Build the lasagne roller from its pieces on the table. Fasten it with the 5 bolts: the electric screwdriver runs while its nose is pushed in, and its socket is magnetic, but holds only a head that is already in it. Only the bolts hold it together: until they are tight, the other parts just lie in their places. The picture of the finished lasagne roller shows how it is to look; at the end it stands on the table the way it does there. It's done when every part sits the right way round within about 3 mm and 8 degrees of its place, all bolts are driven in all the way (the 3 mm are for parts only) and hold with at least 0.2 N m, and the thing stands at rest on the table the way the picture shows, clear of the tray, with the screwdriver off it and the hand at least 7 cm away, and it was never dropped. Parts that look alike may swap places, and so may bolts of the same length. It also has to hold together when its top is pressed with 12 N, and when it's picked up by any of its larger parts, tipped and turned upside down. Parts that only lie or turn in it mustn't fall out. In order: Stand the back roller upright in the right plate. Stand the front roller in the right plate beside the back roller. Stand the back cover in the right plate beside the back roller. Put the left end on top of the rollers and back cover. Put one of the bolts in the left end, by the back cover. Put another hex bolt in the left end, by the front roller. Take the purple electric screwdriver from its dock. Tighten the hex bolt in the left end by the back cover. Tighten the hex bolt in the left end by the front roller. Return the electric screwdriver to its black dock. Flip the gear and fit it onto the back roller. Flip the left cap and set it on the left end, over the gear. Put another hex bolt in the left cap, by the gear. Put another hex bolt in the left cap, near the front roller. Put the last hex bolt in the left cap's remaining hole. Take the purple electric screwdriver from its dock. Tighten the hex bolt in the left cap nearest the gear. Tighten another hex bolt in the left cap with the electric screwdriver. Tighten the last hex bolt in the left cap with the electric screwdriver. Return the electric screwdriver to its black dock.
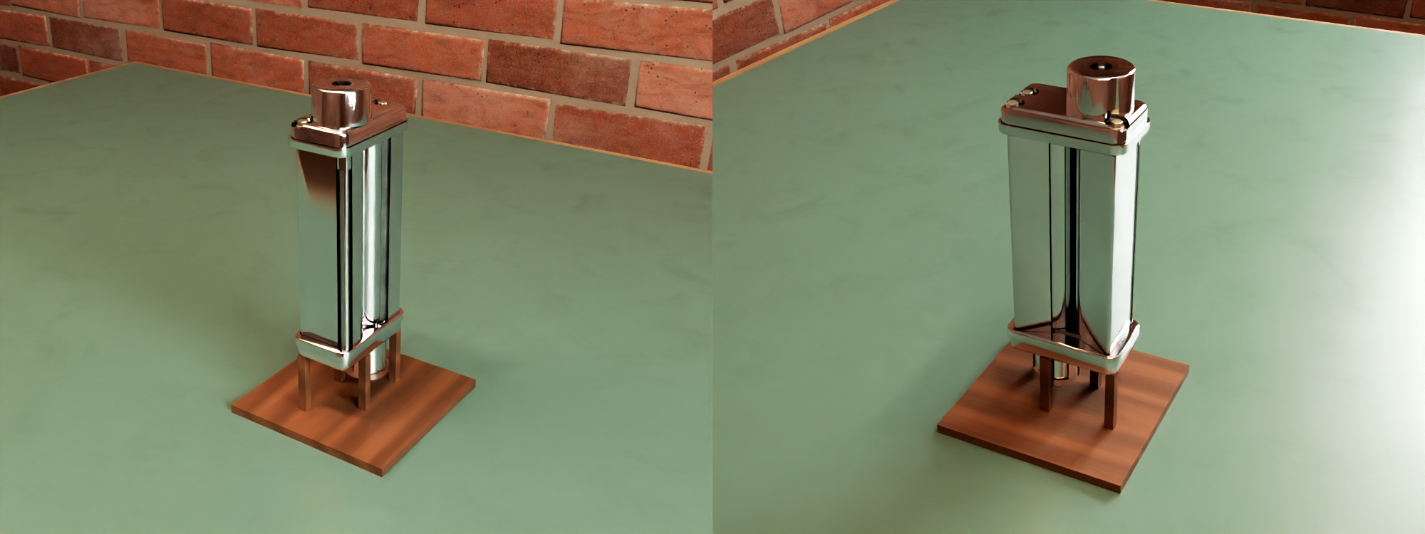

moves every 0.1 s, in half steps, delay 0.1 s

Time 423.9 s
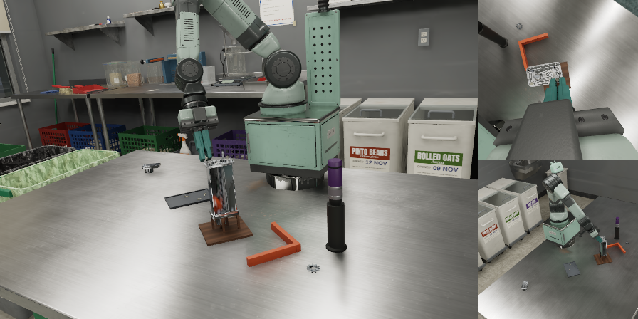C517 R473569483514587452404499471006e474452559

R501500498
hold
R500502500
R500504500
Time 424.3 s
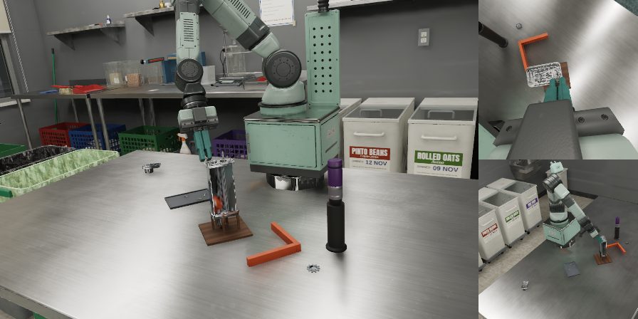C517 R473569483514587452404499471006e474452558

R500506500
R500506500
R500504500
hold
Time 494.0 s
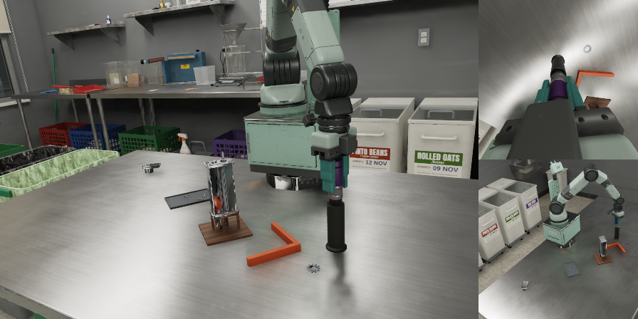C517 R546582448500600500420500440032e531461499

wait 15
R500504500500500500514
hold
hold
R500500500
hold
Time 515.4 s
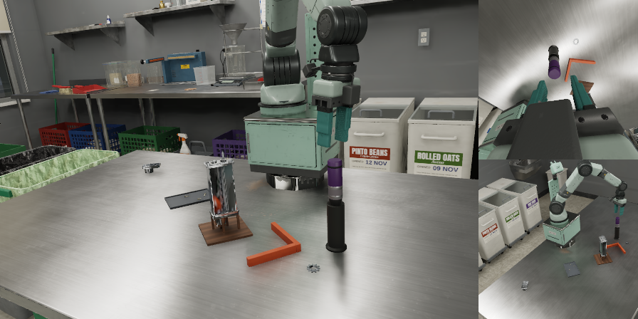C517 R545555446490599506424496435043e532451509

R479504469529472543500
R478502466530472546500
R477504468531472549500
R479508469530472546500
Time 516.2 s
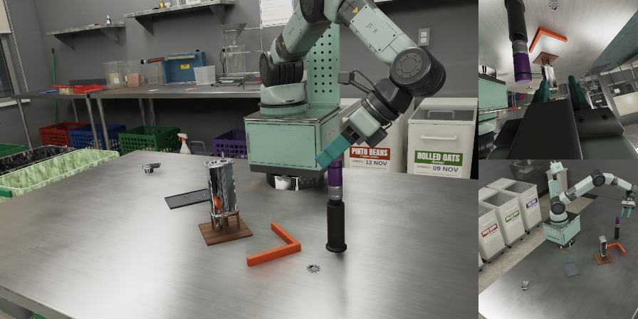C517 R537562434431568525459492409041e552480488

R492602483514484522500
R492602483512486518500
R493606486512488518500
R491608485512488518500
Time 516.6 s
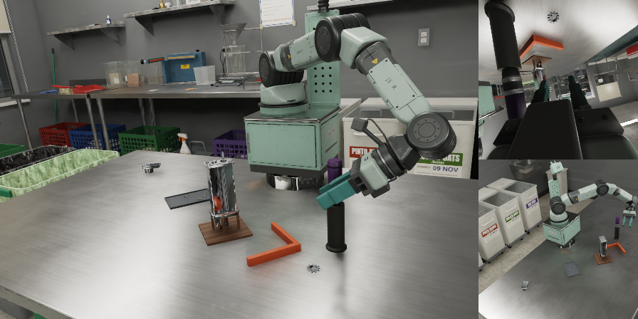C517 R535582430419553524469496405041e559503481

R491592485511490516500
R489580486508492512500
R484566493505494509500
R478558501502496505500
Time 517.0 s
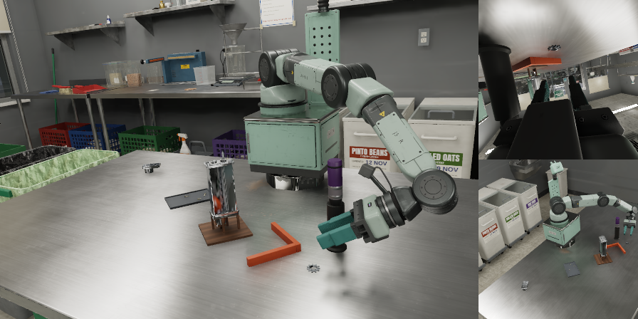C517 R533601427412543522475500403041e562530480

R476546505
R479536504
R486528502
R493520501
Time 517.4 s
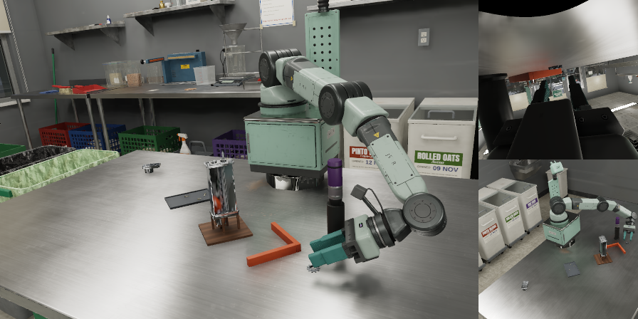C517 R528610428411541521476500403041e560540481

R497514501
R498512499
hold
hold
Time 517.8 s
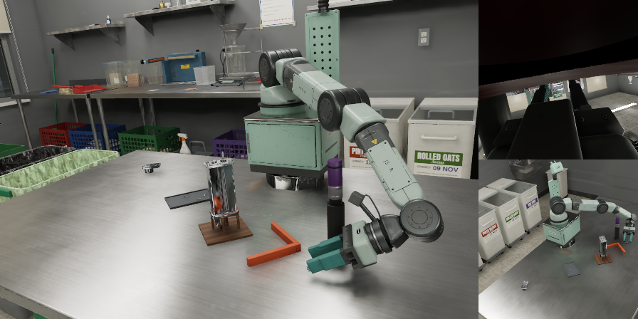C517 R528613428411541521477500403041e559544481

hold
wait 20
R500502500
R499506502
R499508502
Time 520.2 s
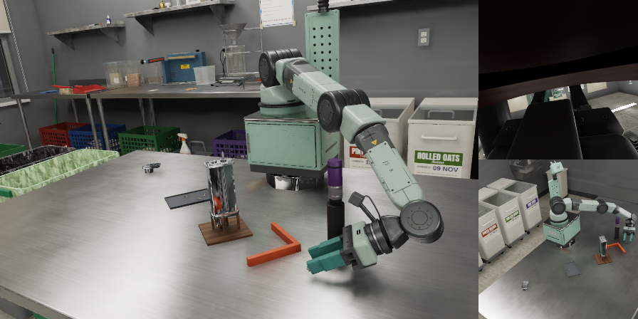C517 R528613428411541521477500403041e559545481

R499506502
R500504500
R500504500
R500506500
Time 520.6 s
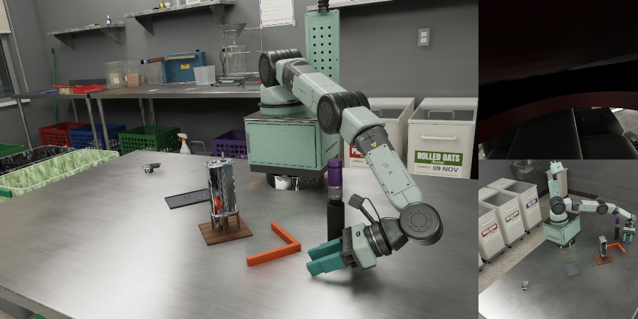C517 R527615429411541521477500403041e559546482

hold
R500500500
hold
hold
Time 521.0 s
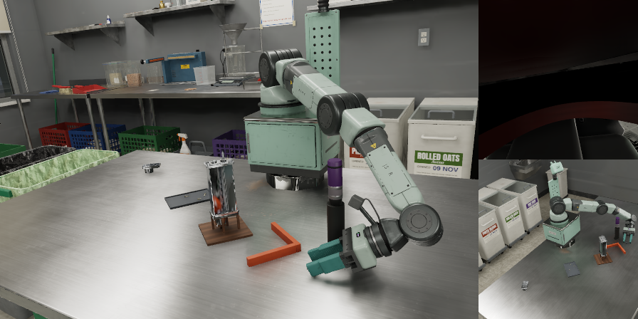C517 R527615429411541521477500403041e559547482

hold
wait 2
R501500498500500500494
hold
hold
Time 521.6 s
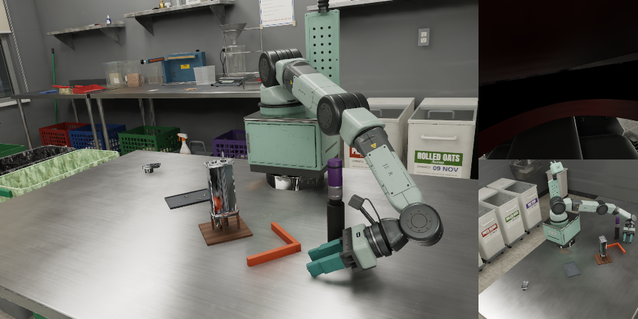C517 R528615428411541521477500403037e559547482

R498500499500500500494
hold
R500500500500500500494
hold
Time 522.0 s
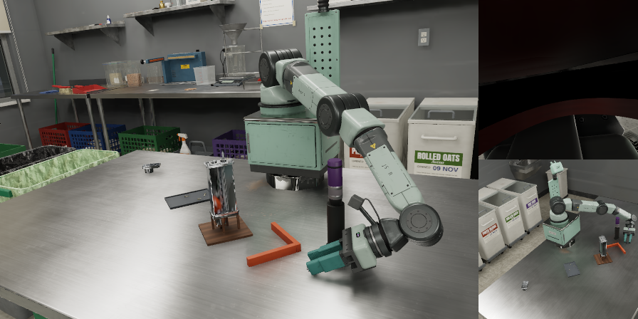C517 R527615428411541521477500403028e559547482

hold
hold
R500500500500500500494
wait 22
R499494502
R499484502
R500474500496500494500
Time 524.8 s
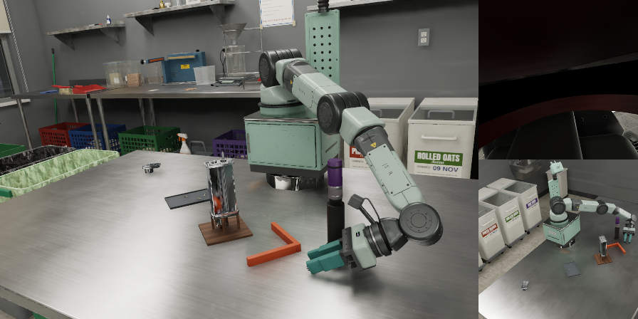C517 R527614429411541521477500403027e559546482

R498474499494504484500
R496472500488506473500
R494470504482510461500
R495468506479512453500
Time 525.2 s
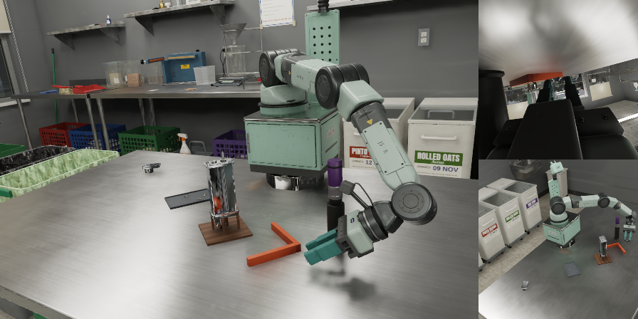C517 R527608429418554520474497404027e558530478

R498470505477512448500
R498476505475512447500
R497486503476514446500
R495496502478512446500
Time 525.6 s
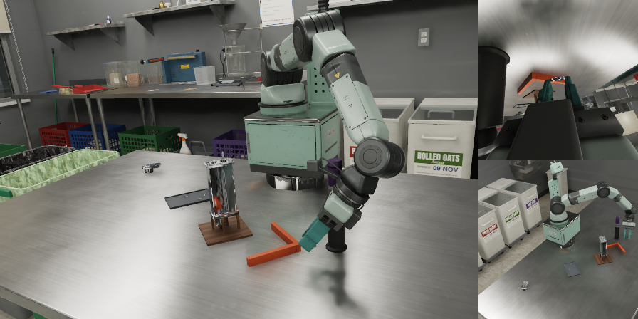C517 R526603430445582514464492407027e545501478

R494500499476512446500
R497506501475512447500
R497510501475512447500
R497518501476512446500
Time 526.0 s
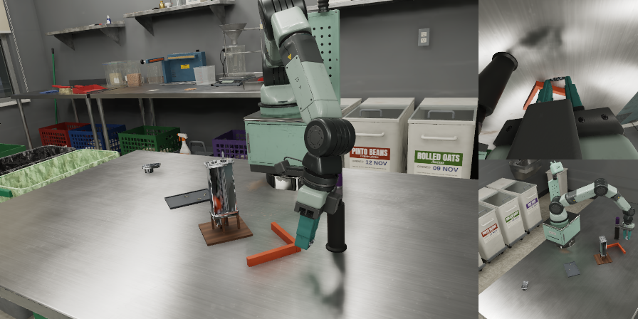C517 R525604430480598502453492412027e526487482

R496524500476512446500
R494528499476512450500
R496526500480510456500
R493524501484508462500
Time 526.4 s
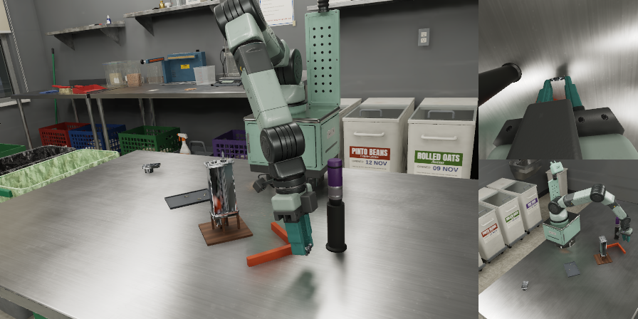C517 R524608430516598485443496418027e502487487

R496520500486506472500
R497518501491504481500
R499520502
R499520502499500497500
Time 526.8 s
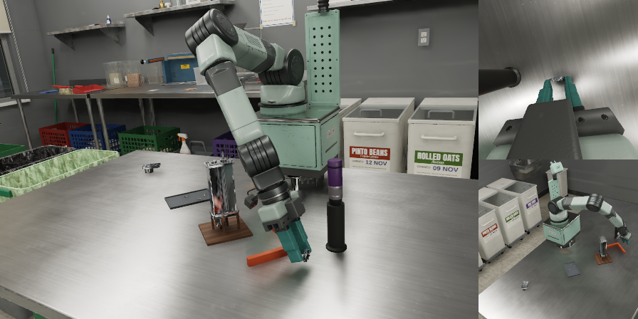C517 R524612430532592476439501420027e484496493

R500516500
R500512500
hold
hold
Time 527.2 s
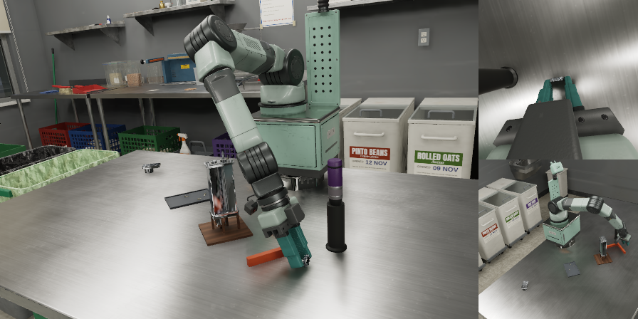C517 R524615431533591476440501420027e483499493

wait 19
R500502500
hold
R498504499
R498504499499500497500
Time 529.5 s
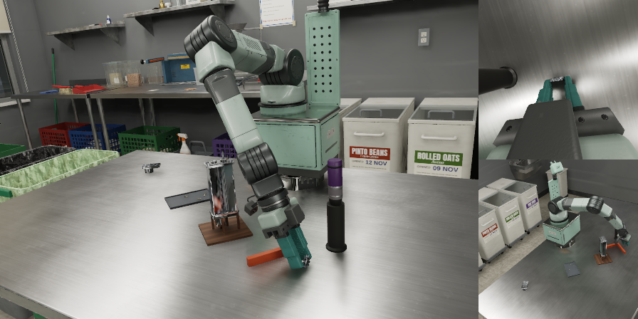C517 R524616431533591476440501420027e483499492

R498504499
hold
R503502499
R502502501
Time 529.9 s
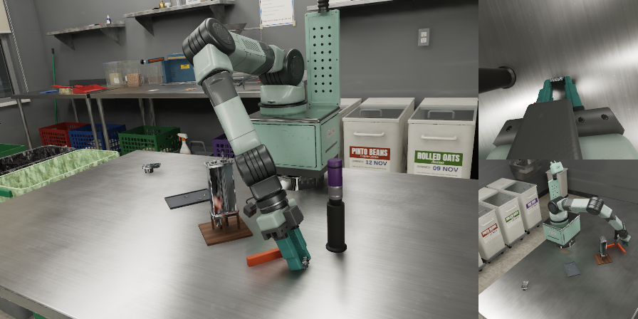C517 R523616430534591476440501420027e482500493

R502502501
R500500500
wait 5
R500500500500500500514
R500500500500500500513
hold
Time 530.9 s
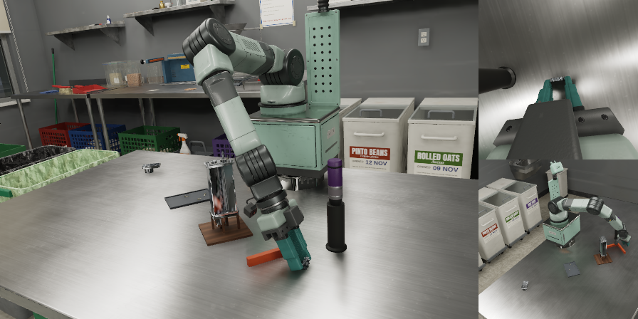C517 R523616430534591476440501420027e482501493

hold
hold
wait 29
R502500501505500504500
R503500499509500510500
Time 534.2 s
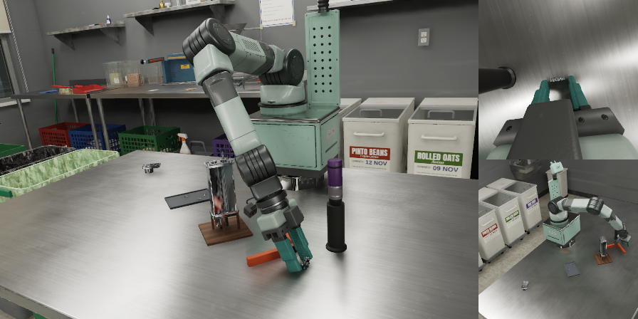C517 R523616430534591476440501420040e482501493

R505498498515502520500
R506494496520502529500
R510492493526500536500
R509494491530500542500
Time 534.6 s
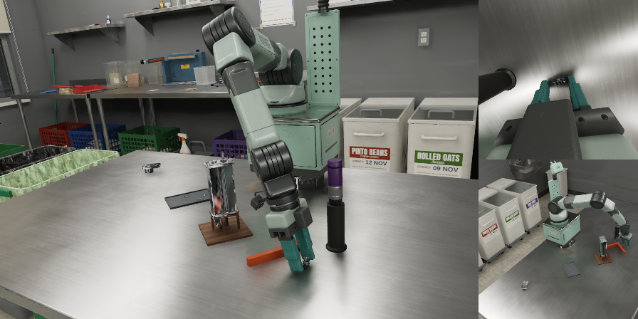C517 R524616430519597487439501421040e495496487

R509496491531502542500
R509498491530502542500
R508500492528500536500
R509502495524500530500
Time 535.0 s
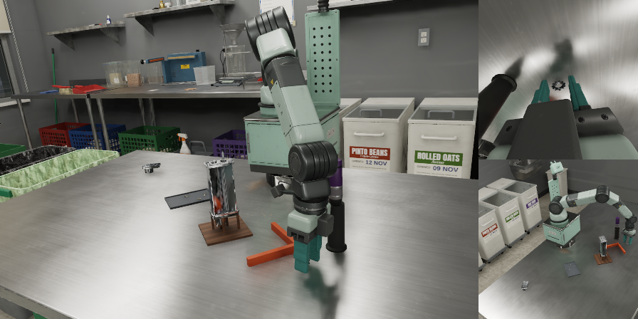C517 R526615428490599509438500422040e518497479

R505502498517502525500
R503504497513500519500
R501504498510500513500
R500506500507500510500
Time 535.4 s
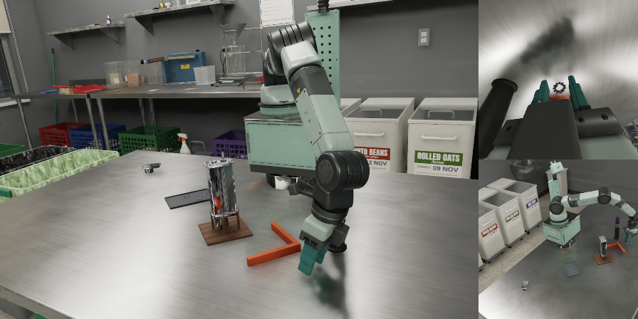C517 R527615427474594521438500422040e530506476

R500504500504500506500
hold
R500500500
hold
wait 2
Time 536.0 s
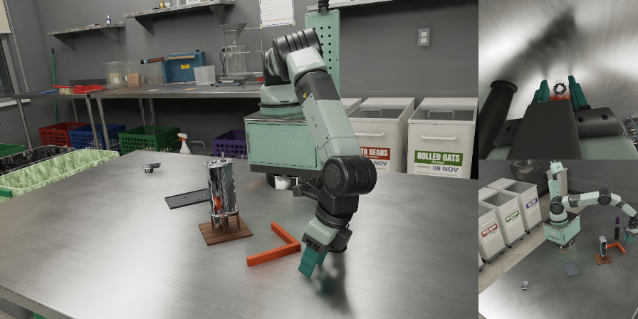C517 R527616427471593523438500422040e532509476

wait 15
R500500500500500500497
hold
hold
R500500500500500500497
hold
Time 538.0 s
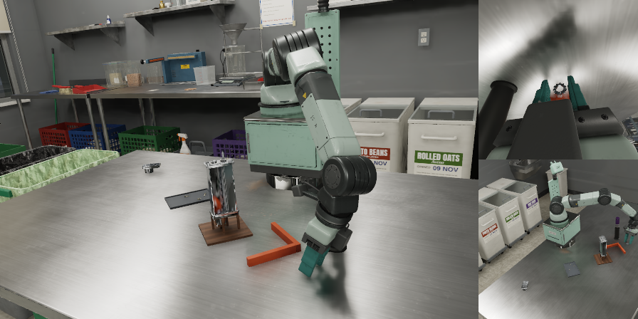C517 R527616427471593523438500422034e532509476

R500500500500500500497
hold
R500500500500500500497
hold
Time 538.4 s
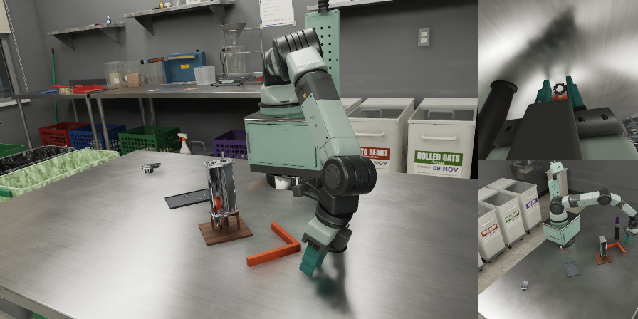C517 R527616427471593523438500422028e532509476

R500500500500500500497
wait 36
R500498500
R500488500
R500480500496502498500
R500480500489504495500
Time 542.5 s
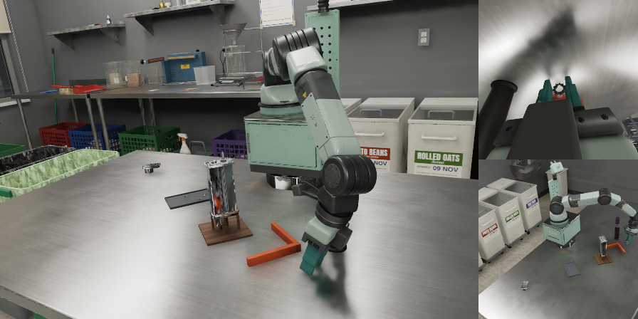C517 R527615427471593523438500422028e532509476

R500488500482508492500
R498494499471512487500
R498498499462514483500
R497498497457516479500
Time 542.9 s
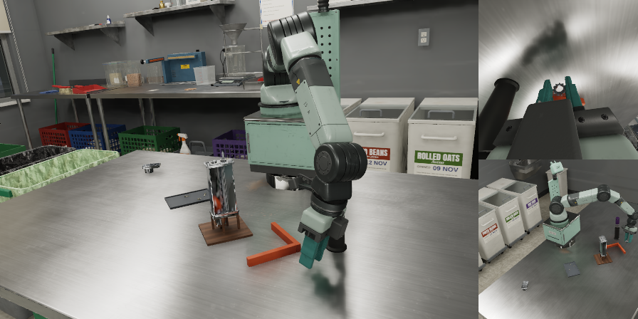C517 R527613427477597512433494426028e529499478

R499498497456518476500
R499498497454520471500
R499498497455518469500
R499496497456518467500
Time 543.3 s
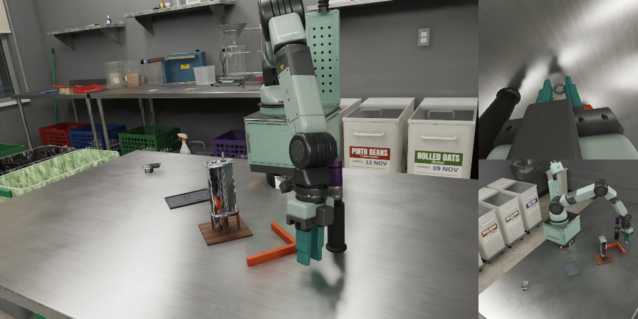C517 R527612427494598482422484439028e525487482

R499494497458518466500
R501492498459516464500
R500494500461514465500
R500494500466512467500
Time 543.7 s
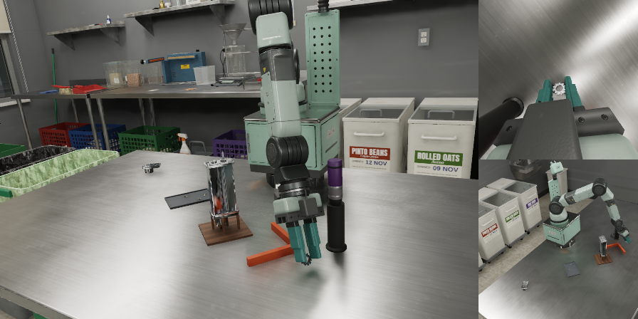C517 R527611426512588453412487454028e518484484

R499494497473510473500
R498498499479508478500
R500502500485504485500
R500510500492502492500
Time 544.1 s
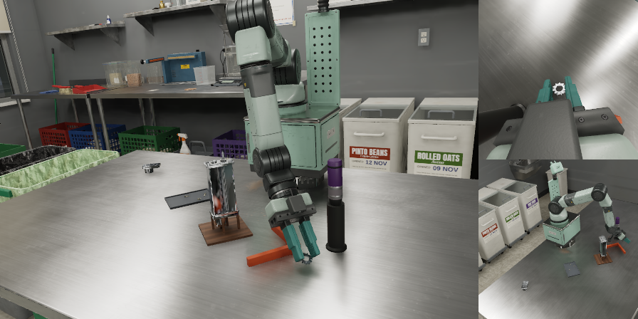C517 R526610427524572435407497463028e507489485

R500516500
R500516500
R500512500
hold
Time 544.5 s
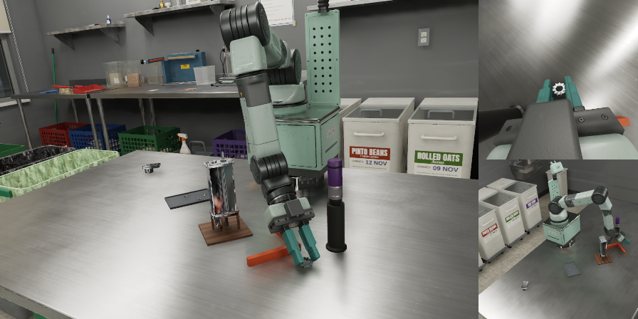C517 R527613427525569433407499464028e505493484

hold
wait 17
R500502500
R500504500
R499504502
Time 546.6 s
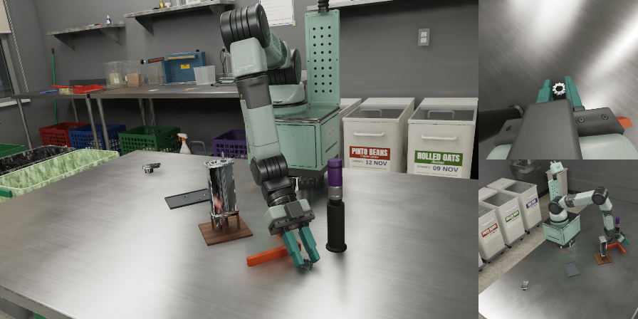C517 R527614427525569433407499464028e505494484

R501504503
R500504500
hold
R500500500
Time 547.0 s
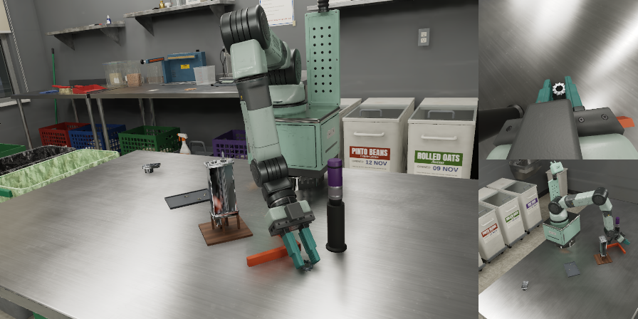C517 R527615427525569433407499464028e505494484

hold
hold
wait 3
R500500500500500500513
R501500498
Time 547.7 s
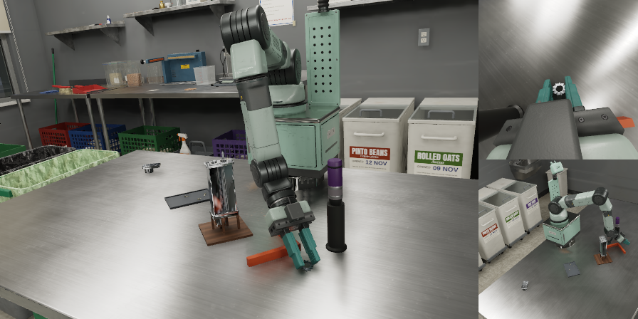C517 R527615427525569433407499464028e505494483

hold
R500500500
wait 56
R500498500
R500488500501500498500
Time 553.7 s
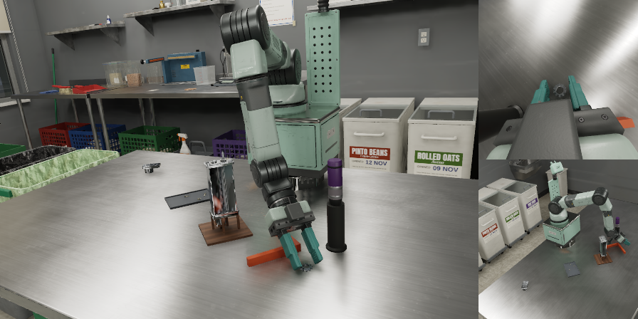C517 R527615427525569433407499464041e505494483

R500476500
R500462500507504499500
R500452500513506499500
R499456502524512500500
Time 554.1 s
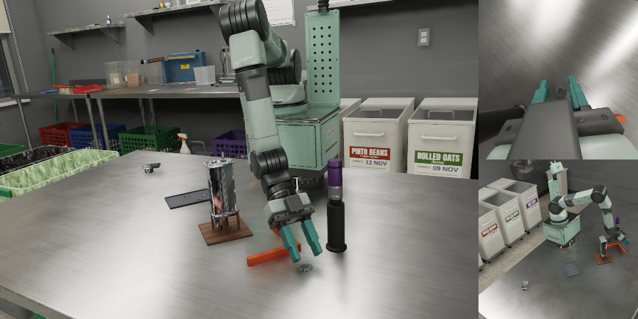C517 R527609427525571435406501466041e504490485

R498466505534518498500
R502476505543524497500
R499490508548528500500
R499496506551532503500
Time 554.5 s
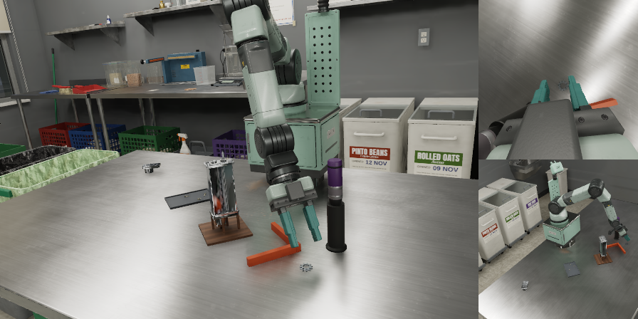C517 R526602428518586452402510481041e506479490

R498502510550532505500
R498504510547532508500
R498504510542532508500
R501504507535526509500
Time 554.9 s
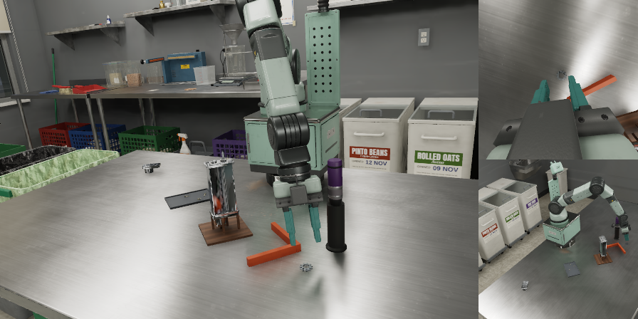C517 R526602430507598481401508507041e513478488

R499506506527520508500
R500518504519514506500
R501532503512510503500
R499542502505504502500
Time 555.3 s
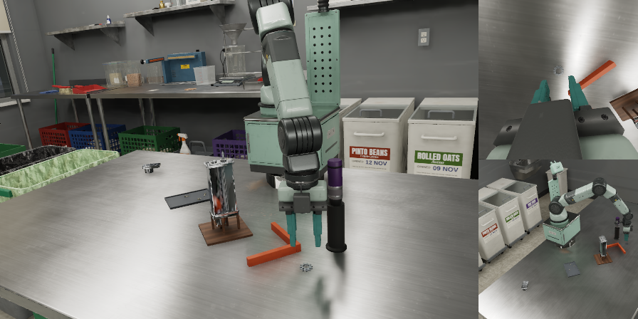C517 R526605431501600499402501522041e520483485

R497542501
R499538502
R500528500500500500500
R501520498
